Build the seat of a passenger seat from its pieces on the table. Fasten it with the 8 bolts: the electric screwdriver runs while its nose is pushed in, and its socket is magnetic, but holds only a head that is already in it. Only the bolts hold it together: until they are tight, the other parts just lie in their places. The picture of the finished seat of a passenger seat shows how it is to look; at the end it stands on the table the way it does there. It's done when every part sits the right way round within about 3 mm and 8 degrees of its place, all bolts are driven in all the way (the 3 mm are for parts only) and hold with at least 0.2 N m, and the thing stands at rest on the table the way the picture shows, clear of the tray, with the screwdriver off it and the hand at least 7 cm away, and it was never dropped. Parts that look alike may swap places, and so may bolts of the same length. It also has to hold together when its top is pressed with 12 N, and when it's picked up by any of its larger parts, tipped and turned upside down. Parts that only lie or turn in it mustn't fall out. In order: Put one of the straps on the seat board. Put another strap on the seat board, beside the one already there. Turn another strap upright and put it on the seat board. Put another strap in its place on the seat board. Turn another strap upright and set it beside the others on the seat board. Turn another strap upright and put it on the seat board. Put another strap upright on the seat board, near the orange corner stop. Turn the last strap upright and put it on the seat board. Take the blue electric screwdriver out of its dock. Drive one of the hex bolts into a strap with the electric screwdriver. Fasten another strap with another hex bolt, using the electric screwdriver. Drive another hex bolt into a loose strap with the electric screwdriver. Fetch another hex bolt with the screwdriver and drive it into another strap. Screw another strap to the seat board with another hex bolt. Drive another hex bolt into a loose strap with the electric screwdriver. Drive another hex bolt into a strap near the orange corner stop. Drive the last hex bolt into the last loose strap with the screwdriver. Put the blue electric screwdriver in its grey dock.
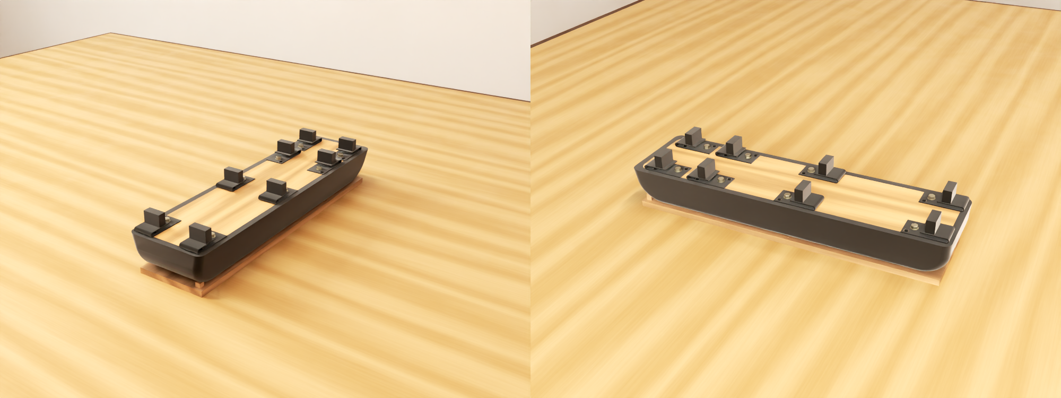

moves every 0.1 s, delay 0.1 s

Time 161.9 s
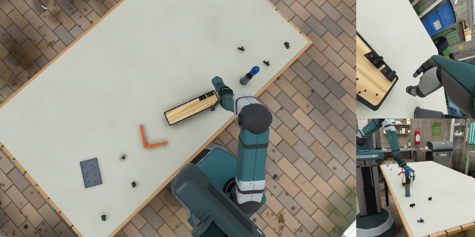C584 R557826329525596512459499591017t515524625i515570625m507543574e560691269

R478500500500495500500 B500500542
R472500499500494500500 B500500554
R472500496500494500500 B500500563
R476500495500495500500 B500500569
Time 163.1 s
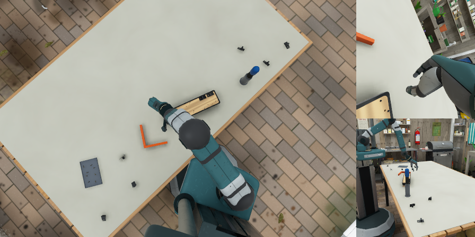C584 R475826305513596525414499551017t515524625i515570625m507543574e513691258

R524500515500506500500
R524500515500506500500
R520500512500505500500
R512500507
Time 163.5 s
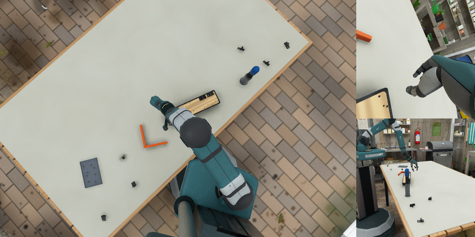C584 R479826308514596524416499554017t515524625i515570625m507543574e515691259

R506500504
hold
R501500500500500500500
R501500500
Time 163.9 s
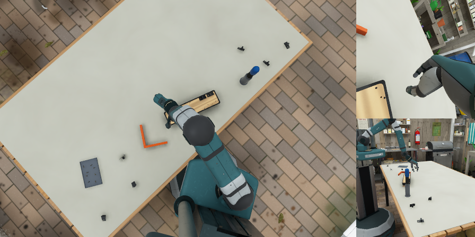C584 R483826310515596524418499557017t515524625i515570625m507543574e517691261

hold
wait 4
R499500498500499500500
R496499494501497500500
R492498487503494499500i500499500
